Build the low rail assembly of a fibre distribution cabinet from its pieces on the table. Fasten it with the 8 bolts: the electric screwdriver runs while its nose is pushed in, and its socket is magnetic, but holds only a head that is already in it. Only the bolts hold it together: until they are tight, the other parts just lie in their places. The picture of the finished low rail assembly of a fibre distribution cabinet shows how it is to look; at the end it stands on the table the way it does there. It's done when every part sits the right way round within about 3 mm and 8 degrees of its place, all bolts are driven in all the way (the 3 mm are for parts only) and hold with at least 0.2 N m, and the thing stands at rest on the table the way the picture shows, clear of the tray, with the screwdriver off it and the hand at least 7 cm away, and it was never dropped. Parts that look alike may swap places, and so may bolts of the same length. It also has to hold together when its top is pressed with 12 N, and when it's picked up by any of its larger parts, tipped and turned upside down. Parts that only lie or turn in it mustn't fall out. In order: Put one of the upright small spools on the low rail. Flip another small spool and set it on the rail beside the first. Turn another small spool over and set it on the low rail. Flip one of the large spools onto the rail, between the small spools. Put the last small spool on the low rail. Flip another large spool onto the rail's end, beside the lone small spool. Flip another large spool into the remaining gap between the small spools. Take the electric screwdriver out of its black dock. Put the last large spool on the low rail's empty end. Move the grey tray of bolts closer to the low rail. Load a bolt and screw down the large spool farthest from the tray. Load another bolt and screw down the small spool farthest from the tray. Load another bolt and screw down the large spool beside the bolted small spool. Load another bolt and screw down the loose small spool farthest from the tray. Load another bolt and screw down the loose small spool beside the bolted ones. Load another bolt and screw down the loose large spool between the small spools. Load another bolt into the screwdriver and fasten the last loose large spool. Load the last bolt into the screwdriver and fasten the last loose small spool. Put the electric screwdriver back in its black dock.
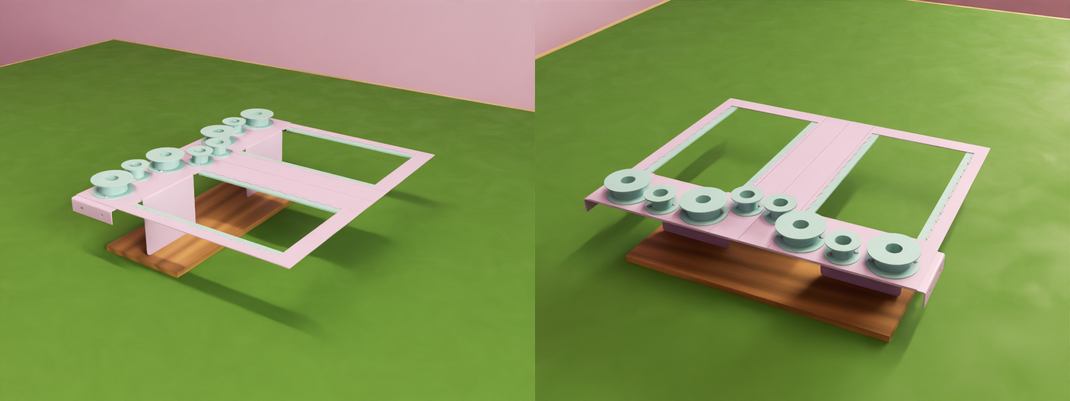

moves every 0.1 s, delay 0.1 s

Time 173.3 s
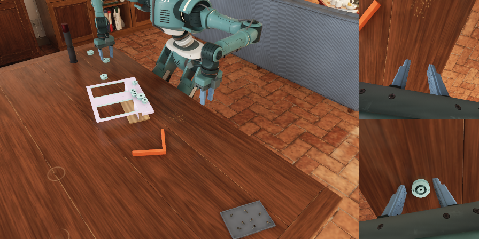C540 R392694626500600500425500434055e376618697 L529662472500600501573500568035e578610529

R495509506
R499508503
R500505501
hold
hold
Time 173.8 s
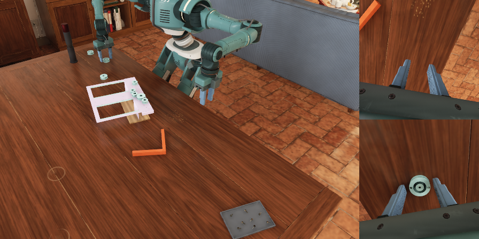C540 R390698629500600500426500433055e377619699 L529662472500600501573500568035e578610529

R500500500500500500482
hold
R500501500
hold
hold
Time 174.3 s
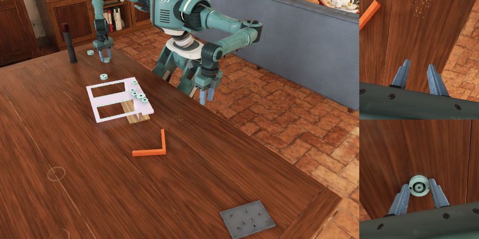C540 R390698629500600500426500433040e377619699 L529662472500600501573500568035e578610529

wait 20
R500500500 L497500503501500501522
R500495500 L484498515508499504500
R501488498499500499500 L470496529515497507500
R507480491495498497500e501491505 L461493537520496508500
R515475483489494495500 L457492539522496509500e487506489
R523473473482491493500e503494510 L456492539522496510500
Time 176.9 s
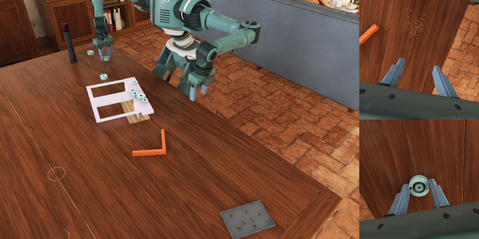C540 R391693627502600497426499432040e378617700 L519660483491598519571493570057e575610527

R529474465476489491500 L456493539523496510500
R532473461473488490500 L456491539523496509500
R534474460472488491500 L456493539523496508500
R533473459471489493500 L456492539523497509500
R531473460471490494500 L457490539523497509500
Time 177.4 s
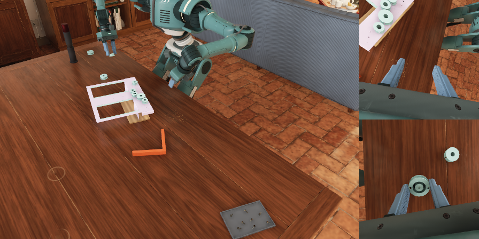C540 R407677607522586454440475424040e379617705 L493655506473577558569473567057e566614521

R530472460471490494500e498506494 L457490539524497508500
R529471461470491495500 L457490538524497507500
R529470461469492496500 L456490537524497508500
R530470462469493497500 L457489537523497508500
R530469463469495498500 L458489537523498507500e479512491
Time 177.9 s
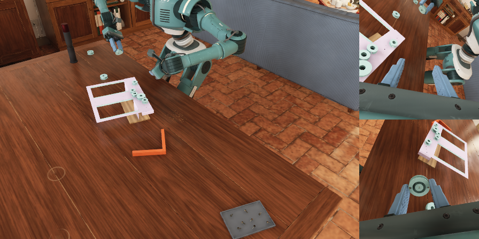C540 R421663588537554424448444435040e378621701 L473650524462545581570457557057e559618517

R531470464469496498500 L459490538524499507500
R531471466470496498500 L459491537523499507500
R529472467473498498500 L462492535521499507500
R523481470482500499500 L472495531514499504500
R517490474490501499500 L482499526
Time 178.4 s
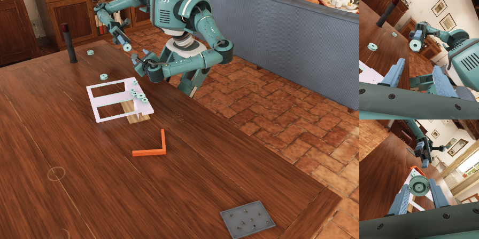C540 R437647569544508411451419468040e381646687 L452644543458504591575446537057e546627513

R512495480 L489500519
R507499486 L493500512
R503500493 L497500506
L499500502
hold
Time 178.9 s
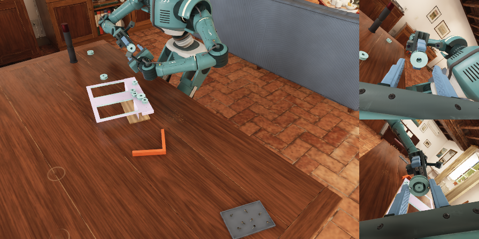C540 R442645560543500410450417476040e387657677 L446644552457499591575444535057e543629512

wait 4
L500500501
L498500503
L496501506500500501500
L494501511
L494500514
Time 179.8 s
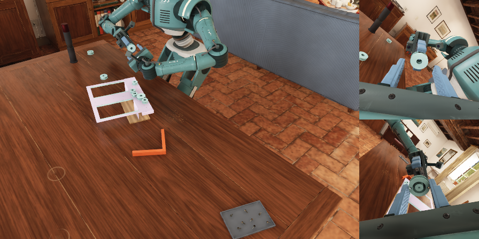C540 R442645560543500410450417476040e387658677 L445644554457499590576445535057e542630512

L495500513
L496500511e497498499
L497500508
L497500505
hold
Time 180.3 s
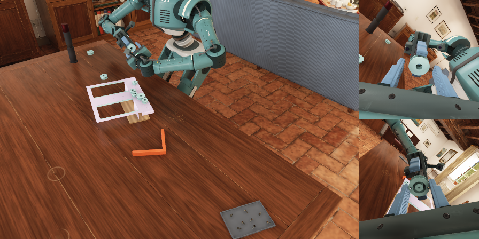C540 R442645560543500410450417476040e387657677 L443644560457499590576445535057e540630512

L500500501
L500500500500500500480
L500500500
hold
hold
